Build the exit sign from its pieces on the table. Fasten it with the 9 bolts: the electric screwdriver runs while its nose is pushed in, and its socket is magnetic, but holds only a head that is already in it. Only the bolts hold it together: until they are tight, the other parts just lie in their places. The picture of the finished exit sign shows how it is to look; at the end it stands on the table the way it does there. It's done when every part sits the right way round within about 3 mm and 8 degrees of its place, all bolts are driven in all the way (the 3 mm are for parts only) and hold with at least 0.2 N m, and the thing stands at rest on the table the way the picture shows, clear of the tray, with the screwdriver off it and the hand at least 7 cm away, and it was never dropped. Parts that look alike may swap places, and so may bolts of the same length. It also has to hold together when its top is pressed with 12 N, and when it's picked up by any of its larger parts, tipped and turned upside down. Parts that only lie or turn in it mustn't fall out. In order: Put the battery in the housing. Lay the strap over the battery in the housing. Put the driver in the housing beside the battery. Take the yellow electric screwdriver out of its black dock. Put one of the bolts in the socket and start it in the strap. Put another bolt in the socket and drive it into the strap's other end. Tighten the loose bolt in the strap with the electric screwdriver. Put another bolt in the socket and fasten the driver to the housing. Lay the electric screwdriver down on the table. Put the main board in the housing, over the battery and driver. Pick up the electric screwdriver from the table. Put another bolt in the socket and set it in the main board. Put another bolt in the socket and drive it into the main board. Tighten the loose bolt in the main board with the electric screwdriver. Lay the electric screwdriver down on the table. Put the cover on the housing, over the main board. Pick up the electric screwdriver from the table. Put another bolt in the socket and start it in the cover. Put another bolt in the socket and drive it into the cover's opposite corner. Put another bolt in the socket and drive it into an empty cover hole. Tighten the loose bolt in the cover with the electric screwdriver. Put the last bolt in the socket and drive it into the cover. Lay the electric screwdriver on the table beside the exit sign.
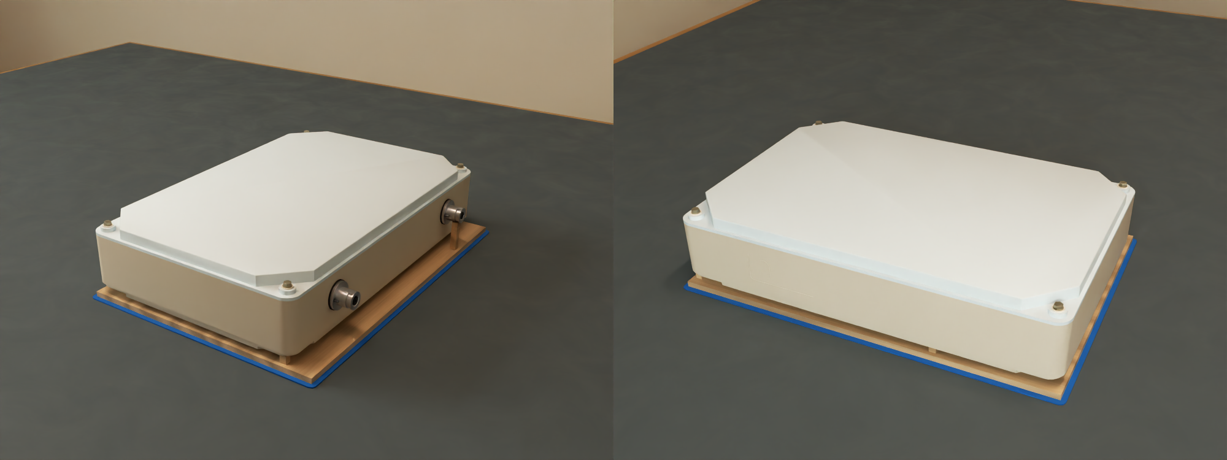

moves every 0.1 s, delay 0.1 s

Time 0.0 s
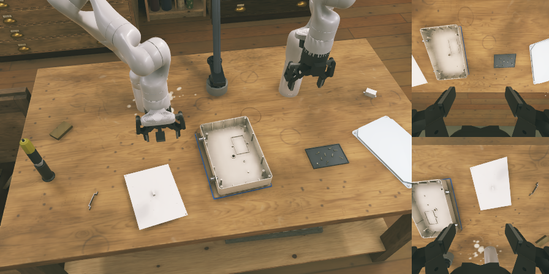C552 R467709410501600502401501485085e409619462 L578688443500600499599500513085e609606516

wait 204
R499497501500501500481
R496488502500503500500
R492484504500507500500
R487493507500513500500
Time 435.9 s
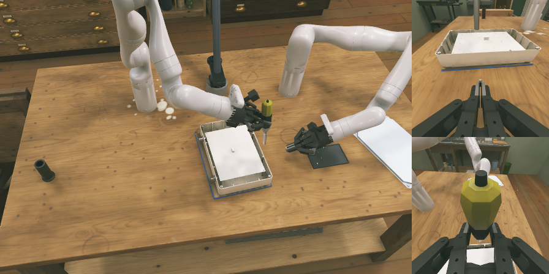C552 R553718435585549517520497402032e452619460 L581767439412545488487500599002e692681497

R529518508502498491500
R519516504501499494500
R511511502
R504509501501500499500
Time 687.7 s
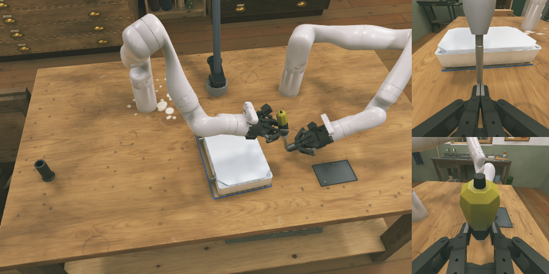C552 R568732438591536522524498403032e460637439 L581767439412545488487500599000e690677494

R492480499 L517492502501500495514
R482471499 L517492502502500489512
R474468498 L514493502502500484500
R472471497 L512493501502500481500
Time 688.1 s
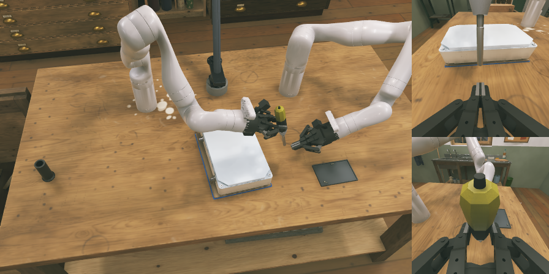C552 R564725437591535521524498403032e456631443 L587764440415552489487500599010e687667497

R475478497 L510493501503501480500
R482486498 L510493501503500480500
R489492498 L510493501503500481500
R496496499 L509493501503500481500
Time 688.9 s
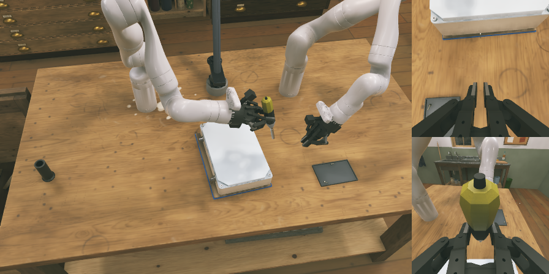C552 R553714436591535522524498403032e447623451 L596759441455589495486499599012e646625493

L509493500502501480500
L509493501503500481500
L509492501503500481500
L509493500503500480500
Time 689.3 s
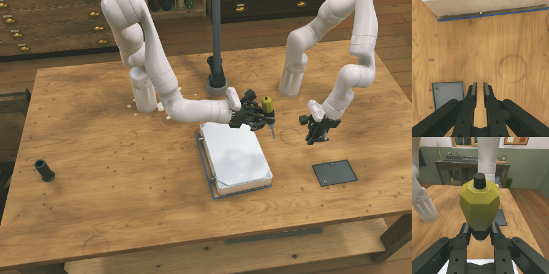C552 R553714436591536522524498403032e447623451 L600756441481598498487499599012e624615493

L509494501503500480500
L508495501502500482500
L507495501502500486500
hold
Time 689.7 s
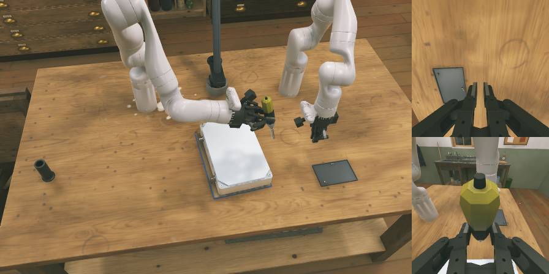C552 R553714436591536522524498403032e447623451 L604753441508600501486500599012e608613492

hold
L500501500500501499500
hold
hold
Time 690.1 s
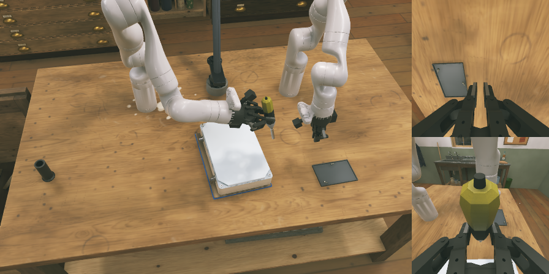C552 R553714436591535522524498403032e447623451 L605752441514599502487500599012e604613491

hold
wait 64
L495501500500499503500
L488502499499499507500
L480506499498499512500
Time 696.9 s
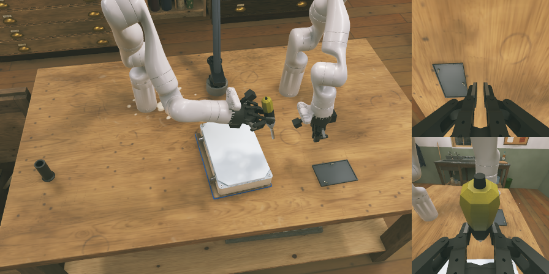C552 R553714436591535522524498403032e447623451 L604753441513599502486499599012e605613491

L472510499497498516500
L468512498497497518500
L467511496497497519500
L468511496496497519500
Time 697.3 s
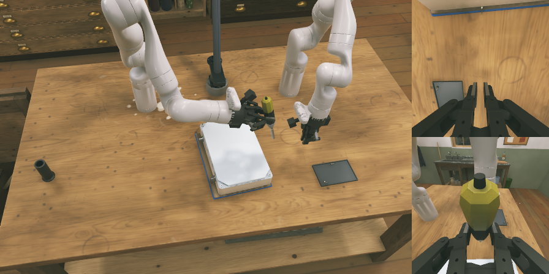C552 R553714436591535521524498403032e447623451 L593756441492600499484500599012e612614491

L468511498496497519500
L469511499496498519500
L471511498496498518500
L475510498496498515500
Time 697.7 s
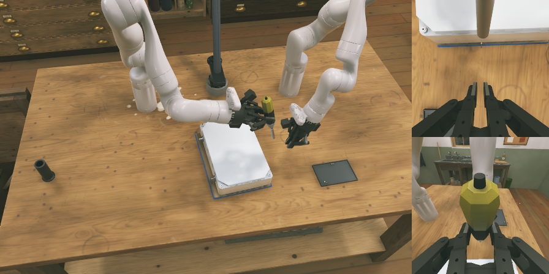C552 R553714436591535521524498403032e447623451 L579761440467594493480500598012e627620486

L481507499497498512500
L488504498498498508500
L493503499499499506500
L495502499
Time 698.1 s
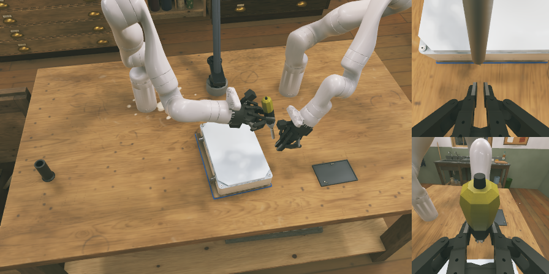C552 R553714436591536521524498403032e447623451 L571764439452587489477500597012e642629481

L497502500499500502500
L498501500
hold
hold
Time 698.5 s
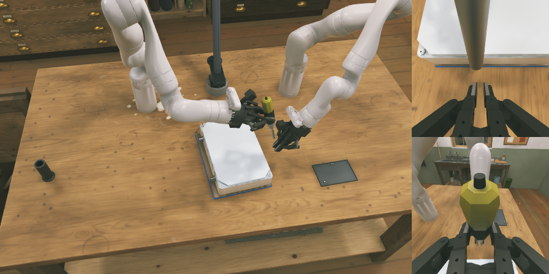C552 R553714436591535522524498403032e447623451 L570765439449585488477500597012e645632480

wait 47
R498499499
R490498498
R479497495
R467495490
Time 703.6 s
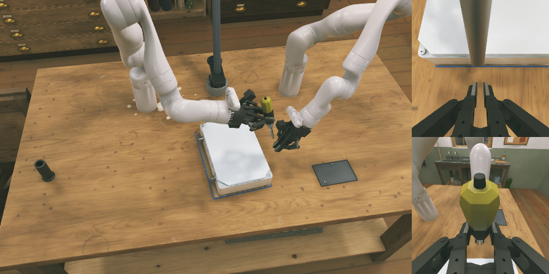C552 R551714436591536522524498403032e446623451 L570765439449585488477500597012e646632480

R458494485
R452495482
R451497481
R452497479
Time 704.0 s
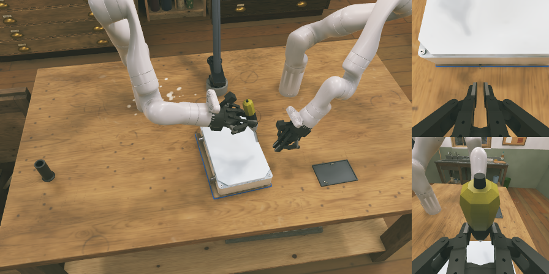C552 R535712430591536521523497403032e438621453 L570765439449585488477500597012e646632480

R453497477
R456498477
R459499479
R468499484
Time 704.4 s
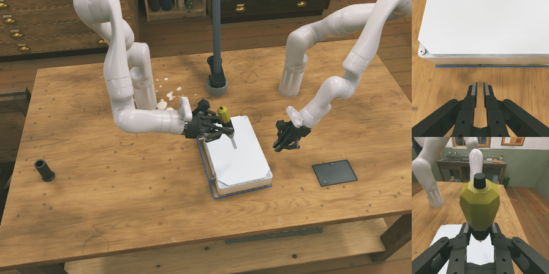C552 R515711421591536521524497403032e429622452 L570765439449585488477500597012e646632480

R479499489
R491499495
hold
R500499500
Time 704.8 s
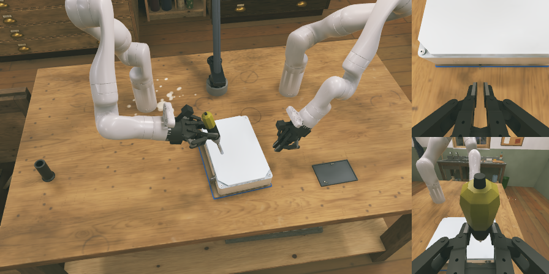C552 R505711416591536521524498403032e425623450 L570765439449585488477500597012e646632480

hold
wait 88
L500500500500500500503
L498503500501500497503
L496508500503500492496
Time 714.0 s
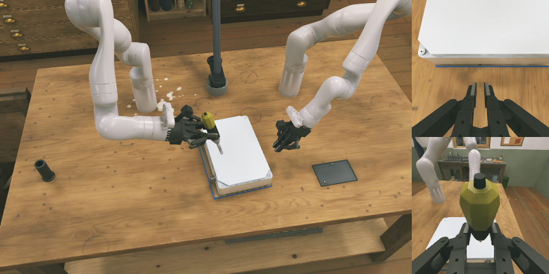C552 R505711416591535522524498403032e425623450 L570765439450586488477500597015e646632480

L494510499504500487500
L495510498504500485500
L495509498503500484500
L495509498503500483500e430489493
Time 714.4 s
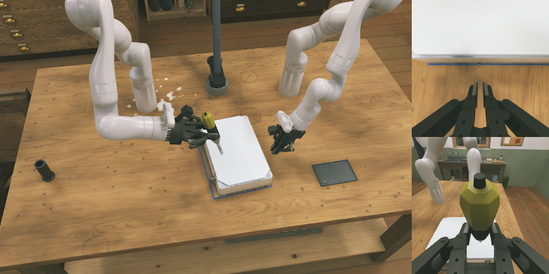C552 R505711416591536522524498403032e425623450 L568770439465594493477499597010e625626475

L493509496503500484500
L492511496503500486500
L490510497502500490500
L492509498
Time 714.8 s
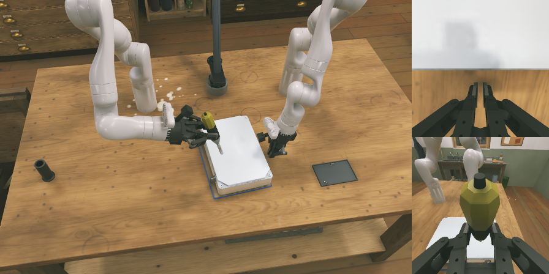C552 R505711416591536522524498403032e425623450 L565774437484599497477499597010e600624472

L491507498
L492506498
L492505498
L493504499
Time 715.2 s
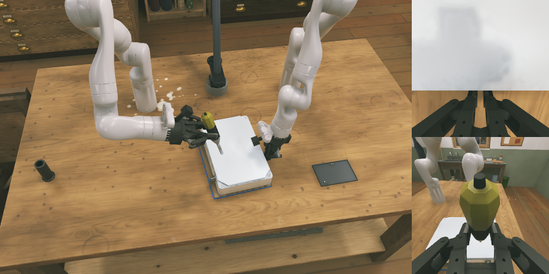C552 R505711416591535522524498403032e425623450 L561777436487599498477499597010e592626469

L495502499
L496501499
L496502500
hold
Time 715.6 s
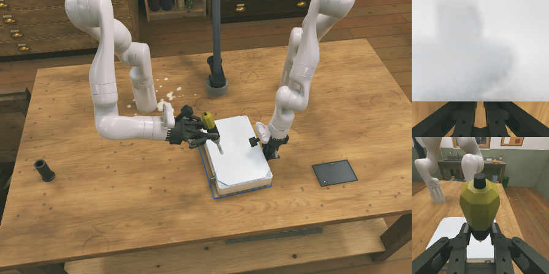C552 R505711416591535522524498403032e425623450 L560777436487599497477499597010e590627469

hold
L498501500500500500491
hold
hold
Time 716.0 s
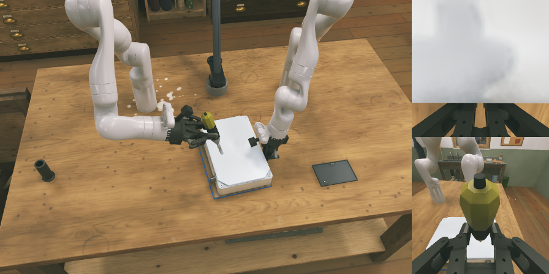C552 R505711416591535522524498403032e425623450 L559777436487599498477499597002e589627469

hold
hold
hold
hold
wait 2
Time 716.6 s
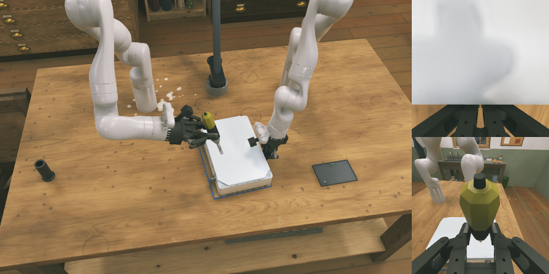C552 R505711416591535522524498403032e425623450 L559777436487599497477499597002e589627469

hold
hold
hold
hold
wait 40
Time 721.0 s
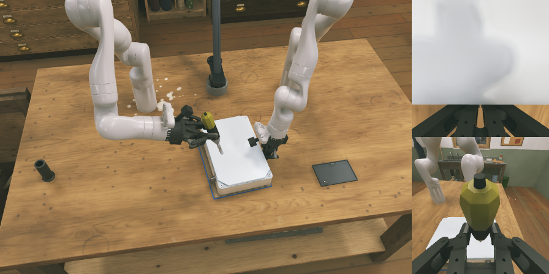C552 R505711416591535522524498403032e425623450 L559777436487599497477499597002e589627469

L502501500
L505500501
L509500502
L513500503
L516499505
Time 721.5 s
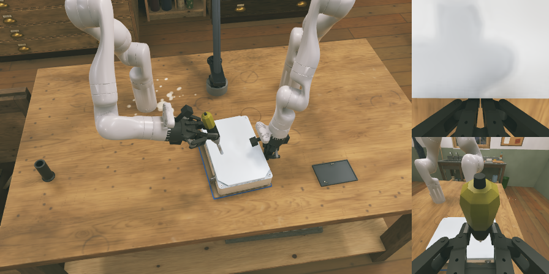C552 R505711416591535522524498403032e425623450 L561777436487599497477500597002e591626469

L522499507
L525500507
L525500507
L524500505
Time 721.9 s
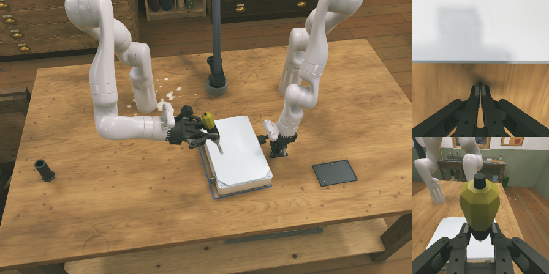C552 R505711416591535521524498403032e425623450 L569777439487599497477500597002e597625470

L520500505
L515500503
L509500503
L506500502
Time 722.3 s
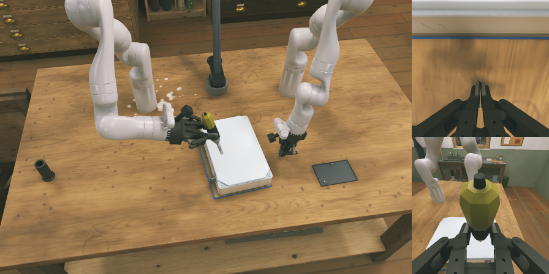C552 R505711416591535522524498403032e425623450 L578777441487599497477500597002e604625471

L503500501
hold
hold
hold
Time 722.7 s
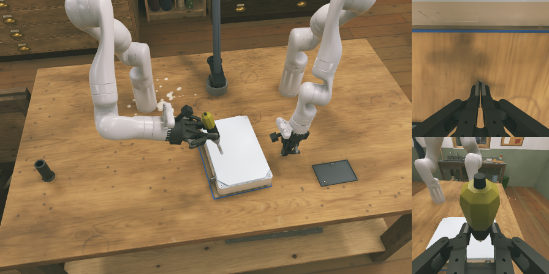C552 R505711416591535522524498403032e425623450 L580777441487599497477499597002e605624471

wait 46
L500500500500500500514
L500500500500500500507
hold
hold
hold
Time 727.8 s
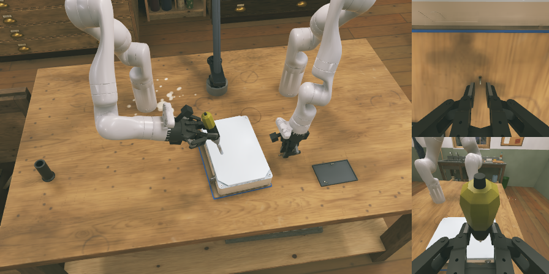C552 R505711416591535522524498403032e425623450 L579777441487599497477499597016e605625471

hold
L500496500500500499497
L500489499
L499482499501501495500
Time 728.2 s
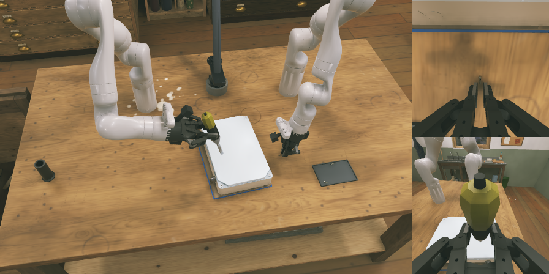C552 R505711416591535522524498403032e425623450 L580777441488599498477499597010e605624472

L497481499503501489500
L496486500503500487500
L498498500502500491500
L500506501501500495500
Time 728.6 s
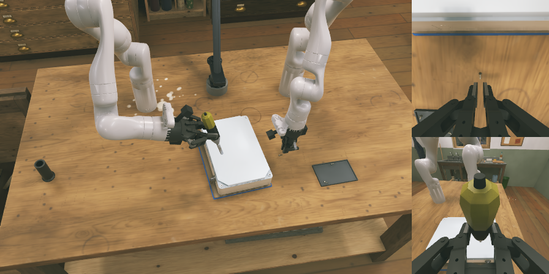C552 R505711416591535522524498403032e425623450 L579770441499600500477500597010e593620478

hold
hold
hold
hold
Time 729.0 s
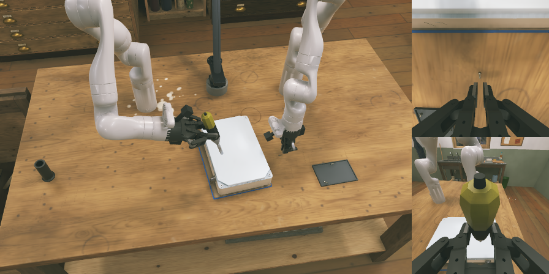C552 R505711416591535522524498403032e425623450 L579771441504600501477500597010e589621477

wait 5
L499503500
L497508500
L497512500
L498511499
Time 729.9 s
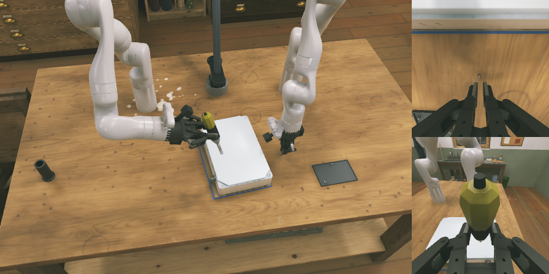C552 R505711416591535522524498403032e425623450 L578774441504600501477500597010e588622475

L499509499500499500500
L499507499
L500505500
L501503501
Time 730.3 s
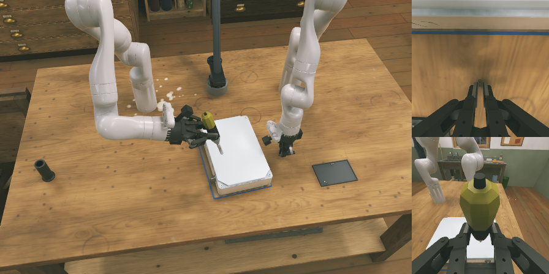C552 R505711416591535522524498403032e425623450 L578777441504600501476500597010e586624472

L501502501
hold
hold
L501502501500500499490
hold
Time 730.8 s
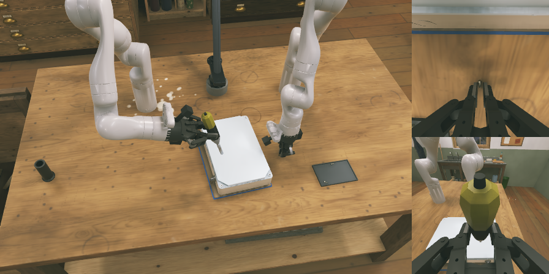C552 R505711416591535522524498403032e425623450 L578778441503600501476500597010e587625471

hold
L501501499500500500500
hold
hold
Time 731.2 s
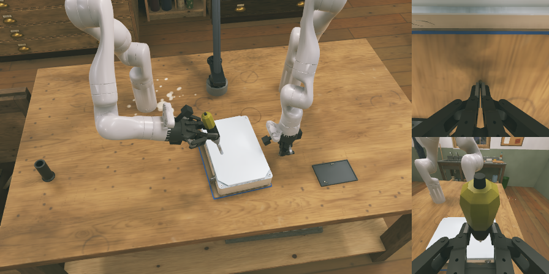C552 R505711416591535522524498403032e425623450 L578778441504600502476499597002e586625472

hold
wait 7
R502493501 L501496499500500501500
R505484503 L501488499499500504500
R516486507 L500485499498501509500
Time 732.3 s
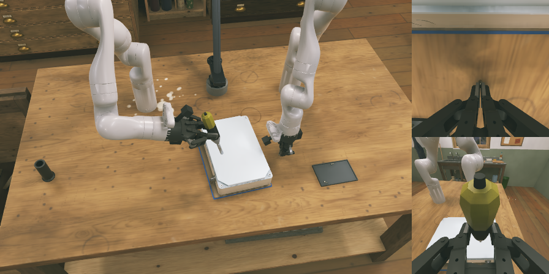C552 R505710416591535522524498403032e425623451 L578777441503600502476499597002e587625472

R530498511 L501489500498501513500
R540508515 L503493499499501515500
R541511514 L503495498498502517500
R540513514 L503498499498502517500
